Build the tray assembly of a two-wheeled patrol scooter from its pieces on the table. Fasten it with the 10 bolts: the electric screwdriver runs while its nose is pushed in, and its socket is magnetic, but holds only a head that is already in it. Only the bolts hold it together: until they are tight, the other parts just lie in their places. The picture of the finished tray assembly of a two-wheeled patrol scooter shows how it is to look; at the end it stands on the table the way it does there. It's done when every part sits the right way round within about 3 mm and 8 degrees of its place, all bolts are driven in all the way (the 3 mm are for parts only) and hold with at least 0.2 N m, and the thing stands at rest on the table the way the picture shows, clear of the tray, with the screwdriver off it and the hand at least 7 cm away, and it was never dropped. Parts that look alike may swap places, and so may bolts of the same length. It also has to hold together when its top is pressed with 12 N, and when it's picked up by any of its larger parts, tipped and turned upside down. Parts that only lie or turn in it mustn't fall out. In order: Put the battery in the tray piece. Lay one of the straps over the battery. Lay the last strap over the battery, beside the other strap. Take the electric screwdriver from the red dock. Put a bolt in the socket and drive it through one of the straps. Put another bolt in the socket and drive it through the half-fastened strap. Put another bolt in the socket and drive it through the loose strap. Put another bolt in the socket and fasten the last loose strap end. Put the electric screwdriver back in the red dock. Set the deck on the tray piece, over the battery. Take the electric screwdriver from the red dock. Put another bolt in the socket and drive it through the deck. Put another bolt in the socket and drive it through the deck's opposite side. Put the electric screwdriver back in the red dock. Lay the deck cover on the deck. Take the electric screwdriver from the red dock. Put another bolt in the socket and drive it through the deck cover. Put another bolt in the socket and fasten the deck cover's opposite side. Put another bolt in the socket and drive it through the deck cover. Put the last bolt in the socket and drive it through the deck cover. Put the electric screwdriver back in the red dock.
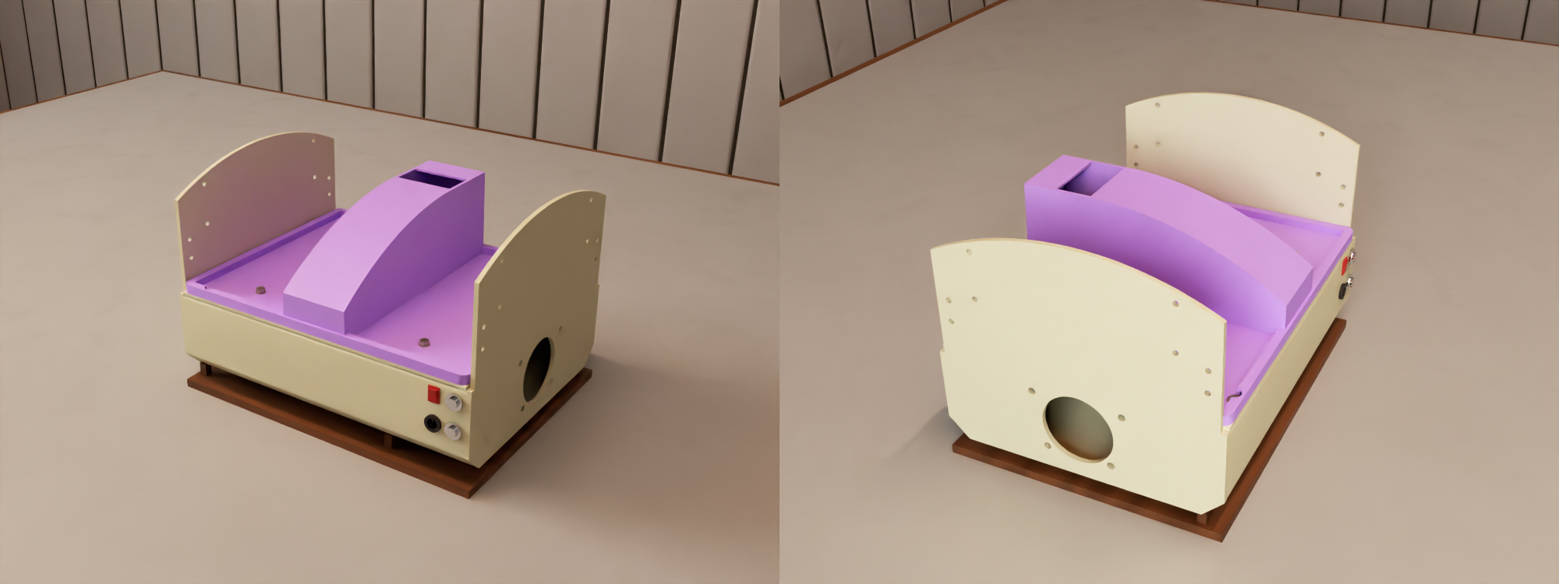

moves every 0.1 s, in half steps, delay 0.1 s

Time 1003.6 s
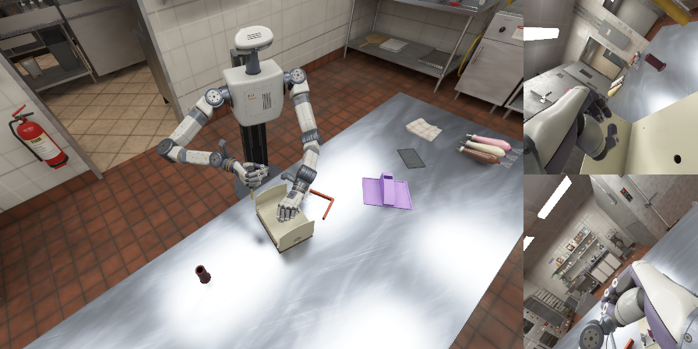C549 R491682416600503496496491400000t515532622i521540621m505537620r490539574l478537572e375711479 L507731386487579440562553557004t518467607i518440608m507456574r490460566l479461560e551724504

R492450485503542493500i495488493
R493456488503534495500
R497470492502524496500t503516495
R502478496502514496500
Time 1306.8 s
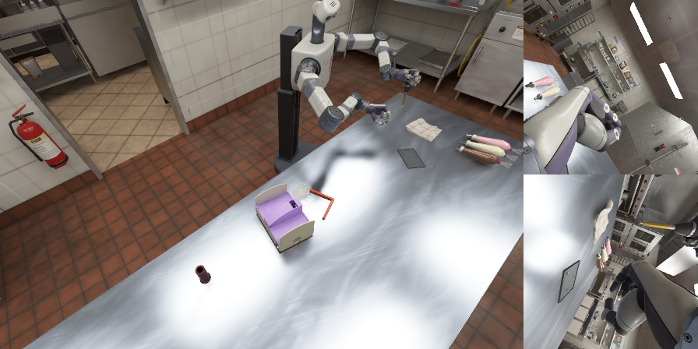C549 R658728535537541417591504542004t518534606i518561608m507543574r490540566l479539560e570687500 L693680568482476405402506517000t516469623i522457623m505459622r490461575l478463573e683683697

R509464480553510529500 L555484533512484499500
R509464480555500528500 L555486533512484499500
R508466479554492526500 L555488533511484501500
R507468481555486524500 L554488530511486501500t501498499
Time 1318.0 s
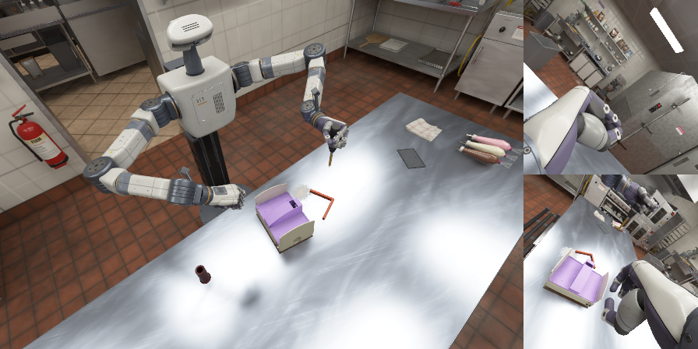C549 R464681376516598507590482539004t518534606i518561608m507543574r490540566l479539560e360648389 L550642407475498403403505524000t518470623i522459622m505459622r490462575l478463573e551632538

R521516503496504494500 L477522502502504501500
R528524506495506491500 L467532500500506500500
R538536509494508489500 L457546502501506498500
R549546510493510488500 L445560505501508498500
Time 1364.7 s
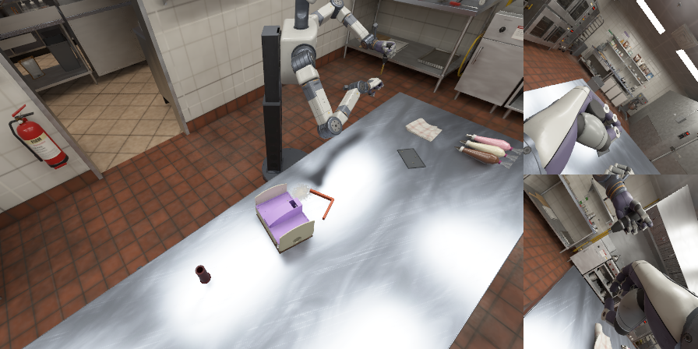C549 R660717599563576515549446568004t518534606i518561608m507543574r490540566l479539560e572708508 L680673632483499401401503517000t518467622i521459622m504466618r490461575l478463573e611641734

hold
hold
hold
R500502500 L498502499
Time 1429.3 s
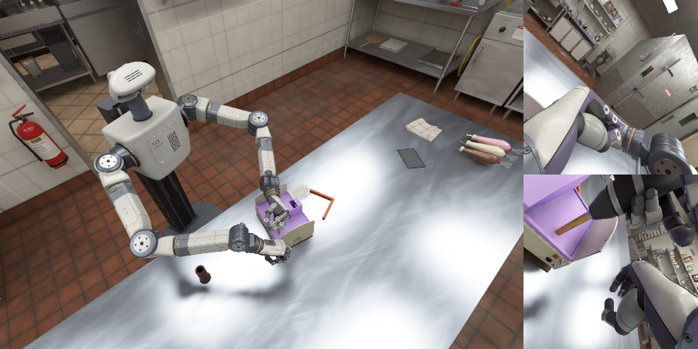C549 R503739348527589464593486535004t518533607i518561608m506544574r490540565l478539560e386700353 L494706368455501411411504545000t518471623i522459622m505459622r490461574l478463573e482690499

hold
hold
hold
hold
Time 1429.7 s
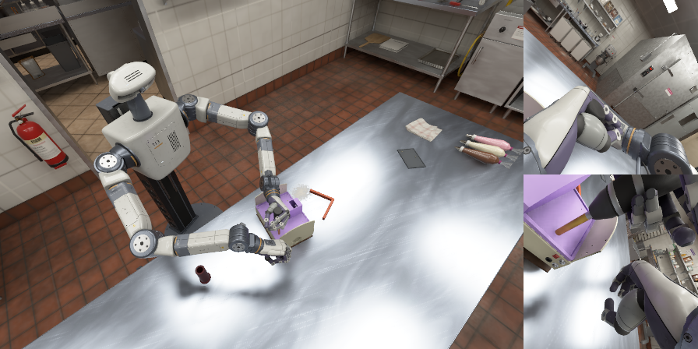C549 R503739348527589464593486535004t518533607i518561608m506544574r490540565l478539560e386700353 L494706368455501411411504545000t518471623i522459622m505459622r490461574l478463573e482690499

hold
hold
hold
hold
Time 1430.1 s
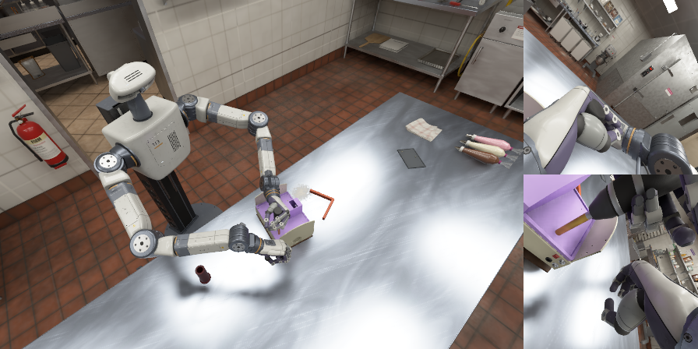C549 R503739348527589464593486535004t518533607i518561608m506544574r490540565l478539560e386700353 L494706368455501411411504545000t518471623i522459622m505459622r490461574l478463573e482690499

hold
Lt501496499
hold
hold
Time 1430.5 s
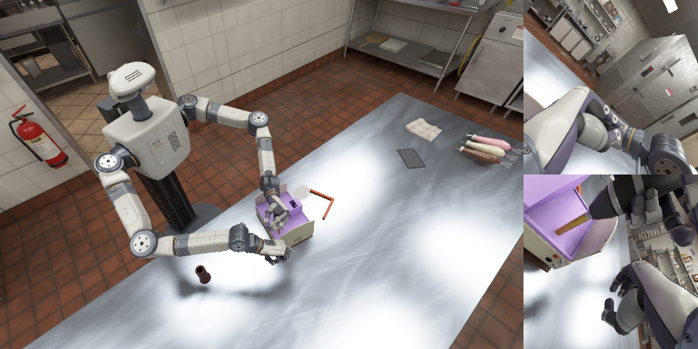C549 R503739348527589464593486535004t518533607i518561608m506544574r490540565l478539560e386700353 L494706368455501411411504545000t518471623i522459622m505459622r490461574l478463573e482690499

hold
hold
hold
hold
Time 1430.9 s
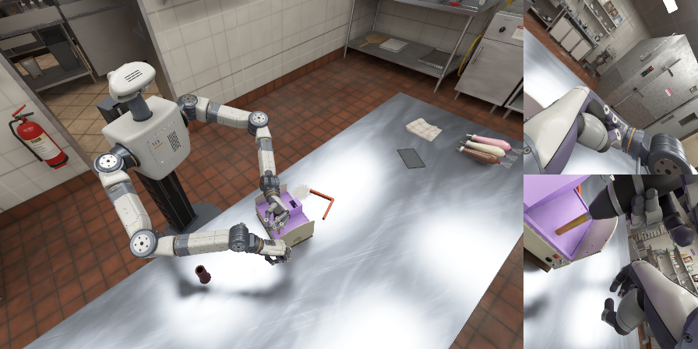C549 R503739348527589464593486535004t518533607i518561608m506544574r490540565l478539560e386700353 L494706368455501411411504545000t518471623i522459622m505459622r490461574l478463573e482690499

hold
hold
hold
hold
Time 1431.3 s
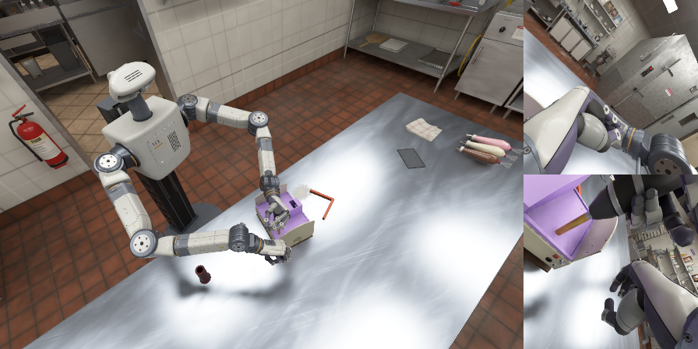C549 R503739348527589464593486535004t518533607i518561608m506544574r490540565l478539560e386700353 L494706368455501411411504545000t518471623i522459622m505459622r490461574l478463573e482690499

hold
hold
hold
hold
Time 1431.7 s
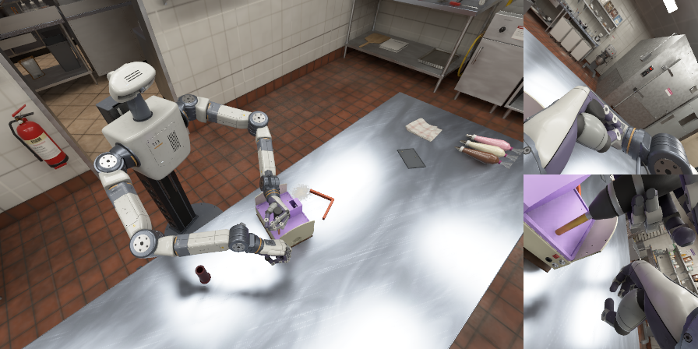C549 R503739348527589464593486535004t518533607i518561608m506544574r490540565l478539560e386700353 L494706368455501411411504545000t518471623i522459622m505459622r490461574l478463573e482690499

L498508499
L498504499
L499498502
L498492504
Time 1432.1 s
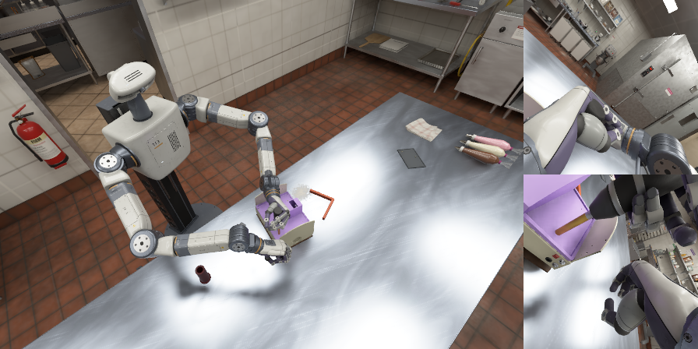C549 R503739348527589464593486535004t518533607i518561608m506544574r490540565l478539560e386700353 L494706368455501411411504545000t518471623i522459622m505459622r490461574l478463573e483689499

L499486502
L500478500
L500474500
L499482502
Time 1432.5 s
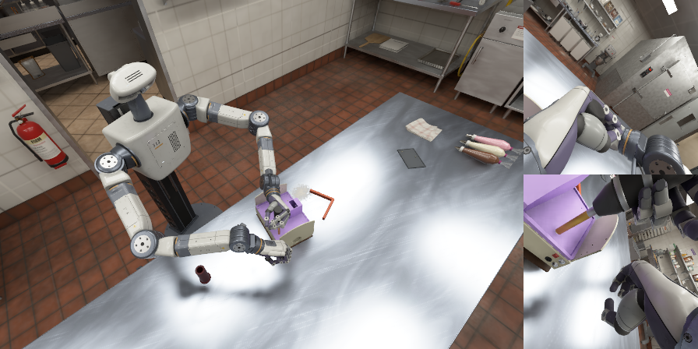C549 R503739348527589464593486535004t518533607i518561608m506544574r490540565l478539560e386700353 L495703368455500411411504545000t518471623i522459622m505459622r490461574l478463573e483689500

L499492502500500500500
L500498500
hold
hold
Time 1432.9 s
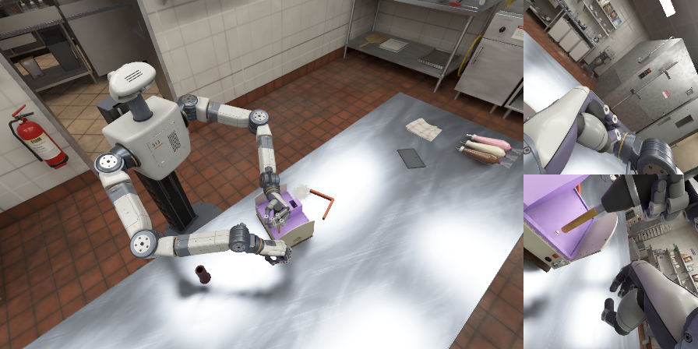C549 R503739348527589464593486535004t518533607i518561608m506544574r490540565l478539560e386700353 L495701368455499411411504545000t518471623i522459622m505459622r490461574l478463573e483688500

hold
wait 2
L500500500503500499500
hold
hold
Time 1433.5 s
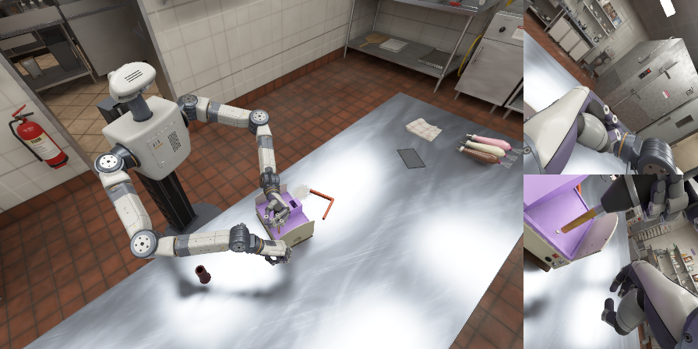C549 R503739348527589464593486535004t518533607i518561608m506544574r490540565l478539560e386700353 L494701368455499411411504545000t518471623i522459622m505459622r490461574l478463573e483688500

hold
hold
hold
hold
hold
hold
hold
hold
hold
hold
hold
hold
Lt502497499
hold
hold
hold
Lt501496500
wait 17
Li499502499
hold
hold
hold
Lt500496499
hold
hold
Lt501496499
hold
hold
hold
hold
hold
hold
hold
hold
hold
hold
hold
hold
hold
R500498500 L500496500t502490498i498504498m500502499
R498494499 L501490498t502480493i496509495m499507495
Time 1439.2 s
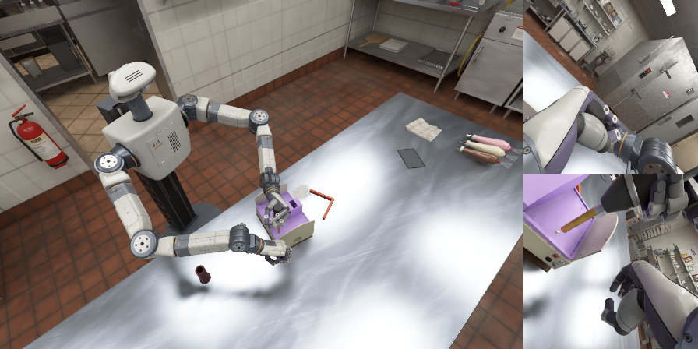C549 R503739348527589464593486535004t518533607i518561608m506544574r490540565l478539560e386700353 L495701368455499411411504545000t518471623i522459622m505459622r490461574l478463573e483688500

R497488501 L503480499t503477492i496510494m499508495
R497482501 L503466504501496498500
R498476499 L503450508501492498500t503482494i495512493m500502499
R498468499 L506434511500488500500
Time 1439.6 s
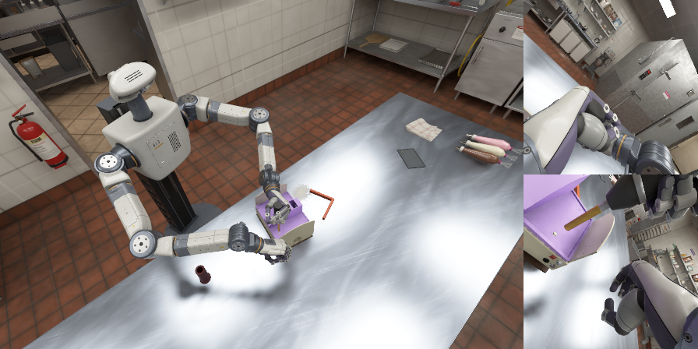C549 R503736348527589464593486535004t518533607i518561608m506544574r490540565l478539560e386699352 L495694368457499410410504543000t518467622i522458623m504466618r490461574l478463573e484682501

R498462499 L511424519500484500500i495513492
R498458499 L518420528503482499500
R497458501 L523430540503480499500
R501458503 L533446553503478499500
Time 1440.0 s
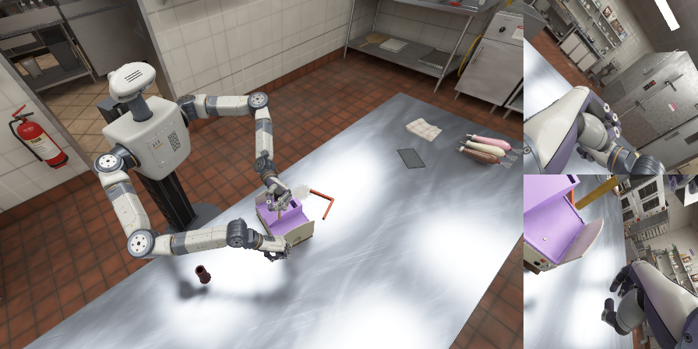C549 R502727348527589464593486535004t518533607i518561608m506544574r490540565l478539560e386696351 L499679374470499405405504530000t518467622i522458622m505466618r490461574l478463573e485662505

R504462502 L539464563502478501500
R502470501 L545480570500478500500
R500478500 L547492575501478498500
R500482500 L548496580503478499500
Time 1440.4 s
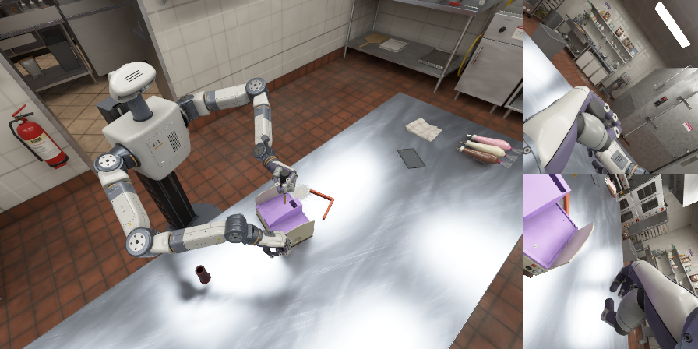C549 R502721348527589464593486535004t518533607i518561608m506544574r490540565l478539560e387693350 L508674387484499401401504516000t518467622i522458622m505466618r490461574l478463573e485655514

R500488500 L549496583502478501500i495514492
L549498583500480500500
L547498575500482500500
L539498563501484498500
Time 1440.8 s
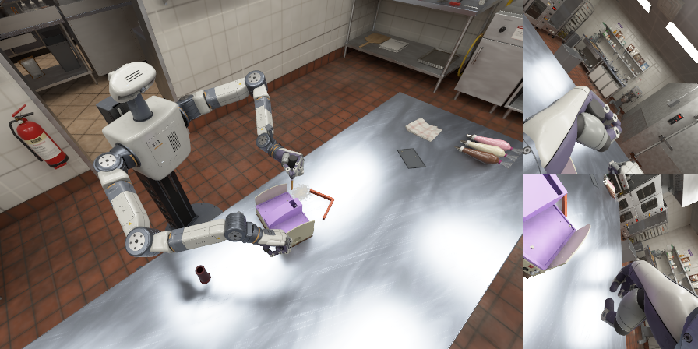C549 R503719348527589464593486535004t518533607i518561608m506544574r490540565l478539560e387692350 L519674405500499400400504500000t518467622i522458623m505466618r490461574l478463573e483653527

L529496547501486498500
L517498530502492501500
L509500518502496501500
L505500509
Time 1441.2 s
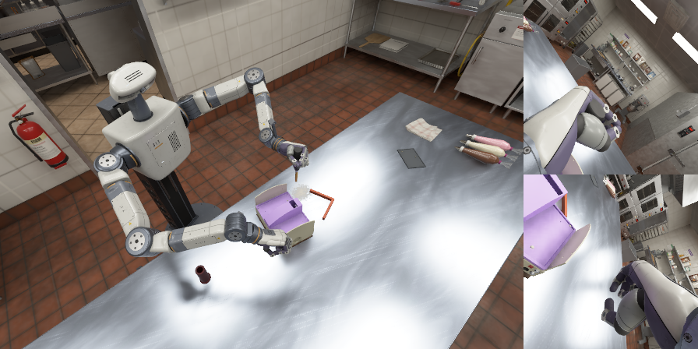C549 R503719348527589464593486535004t518533607i518561608m506544574r490540565l478539560e387692350 L525673414508499400400504492000t518467622i522458623m505466618r490461574l478463573e482653535

hold
hold
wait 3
B500502500
Li494515491 B502505501
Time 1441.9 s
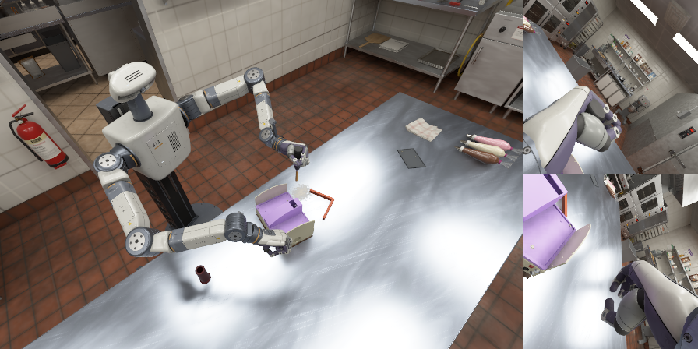C549 R503719348527589464593486535004t518533607i518561608m506544574r490540565l478539560e387692350 L526673415509499400400504491000t518467622i522458623m505466618r490461574l478463573e482654536

B504509501
B505515502
B507520502
B508524503
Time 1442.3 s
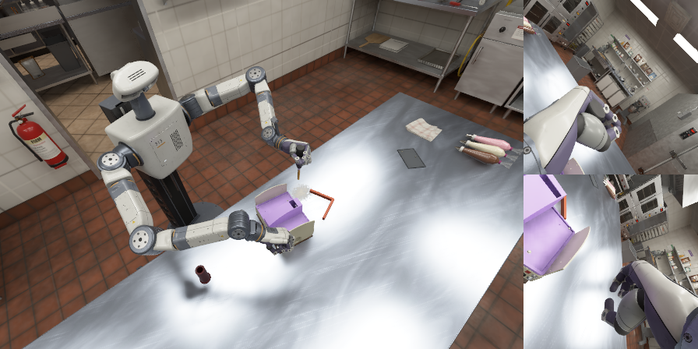C549 R506719351527589465592486535004t518533607i518561608m506544574r490540565l478539560e391692353 L529673417509499400401504491000t518467622i522458622m505466618r490461574l478463573e485654539

R501500503 Lt504483494 B510528503
B512531503
B513536504
B514540505
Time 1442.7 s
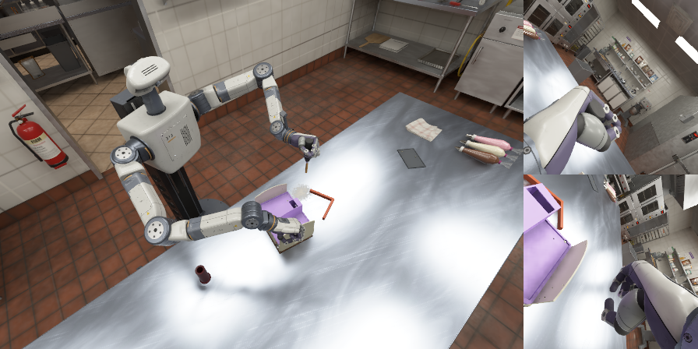C549 R517719360528589465592486536004t518533607i518561608m506544574r490540565l478539560e402692361 L539673427510499401401504490000t518467622i522458622m505466618r490461574l478463573e494654547

B516544505
B517547505
B519550506
B521552506
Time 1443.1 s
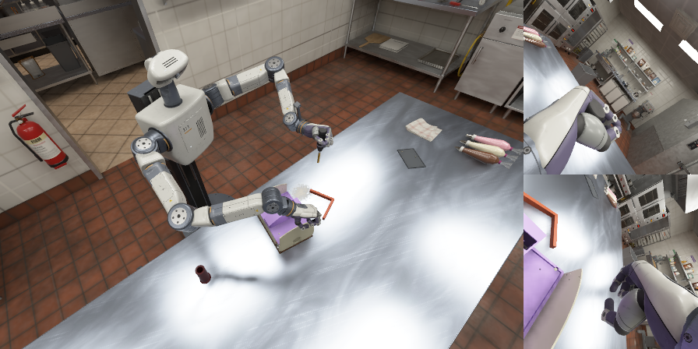C549 R535719375528589465592486538004t518533607i518561608m506544574r490540565l478539560e420692375 L556673443512499401401504488000t518467622i522458622m505466618r490461574l478463573e509654562

B522556507
B522559507
Li494515490 B524561507
B526563507
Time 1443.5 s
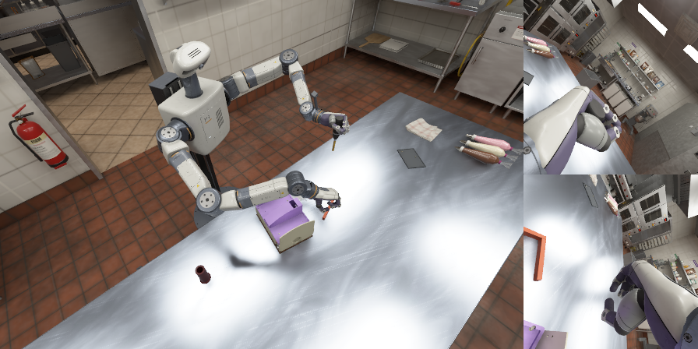C549 R558719395529589466591486540004t518533607i518561608m506544574r490540565l478539560e442692392 L578674462514499401401504486000t518467622i522458622m505466618r490461574l478463573e528654581

B526564507
Li494515491 B527565508
B529567508
B529567508
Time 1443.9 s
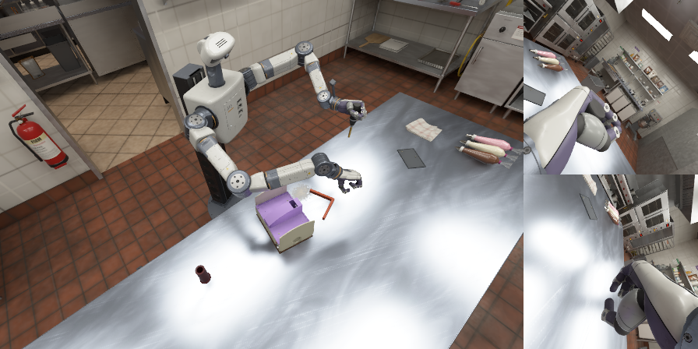C549 R584719417530589466590486542004t518533607i518561608m506544574r490540565l478539560e469692412 L603673485516499401401504484000t518467622i522458622m505466618r490461574l478463573e550654603

B529568508
B530568508
Li494516490 B531567508
B531567508
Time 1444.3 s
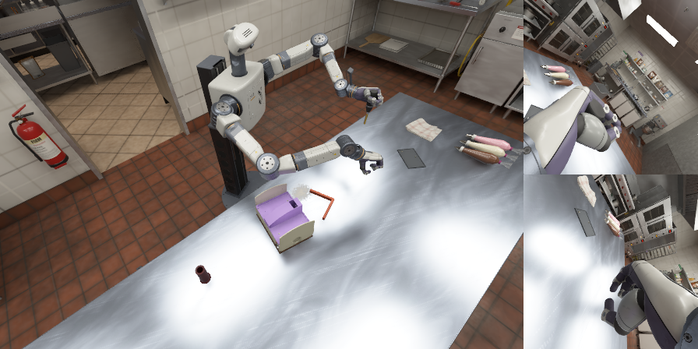C549 R612719442530589467589486544004t518533607i518561608m506544574r490540565l478539560e497692433 L629673510518499402402504482000t518467622i522458622m505466618r490461574l478463573e573654626

B530565508
Lt504483494 B531564508
B531563507
Li494516490 B530561507
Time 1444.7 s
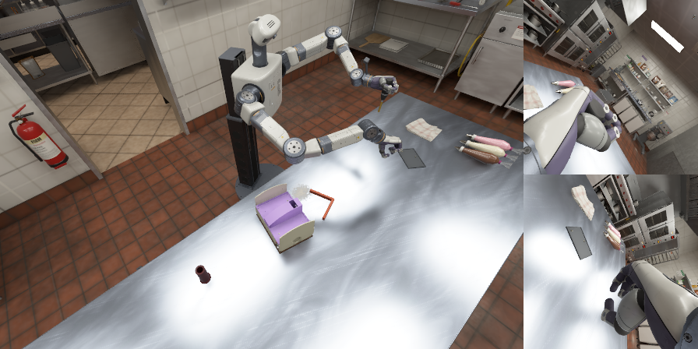C549 R640719466531589468588486546004t518533607i518561608m506544574r490540565l478539560e526692454 L655673535521499402402504479000t518467622i522459622m505466618r490461574l478463573e597654650

B529559507
B528557507
B528555507
B527552506
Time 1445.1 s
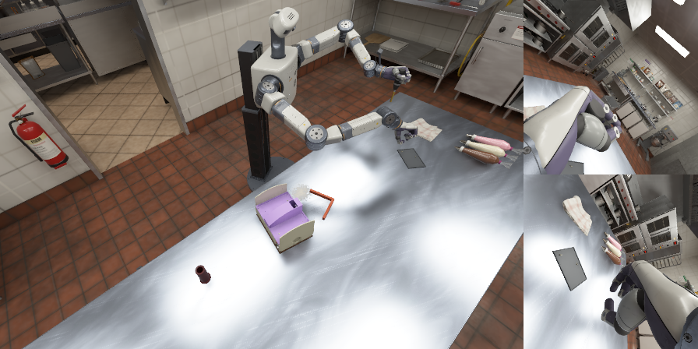C549 R668719491532589469587486548004t518533607i518561608m506544574r490540565l478539560e557692478 L682673560523499403403504477000t518467622i522459622m505466618r490461574l478463573e623654675

B526549506
B524545505
B523542505
B521539505
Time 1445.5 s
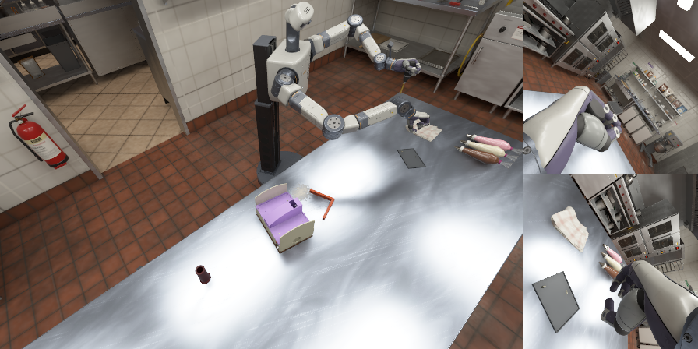C549 R687719506532589469586486549004t518533607i518561608m506544574r490540565l478539560e572692490 L699674576525499403403504475000t518467622i522459622m505466618r490461574l478463573e636654688

Lt504484495 B519535505
B518531504
B515528503
Lt504483494 B513524503
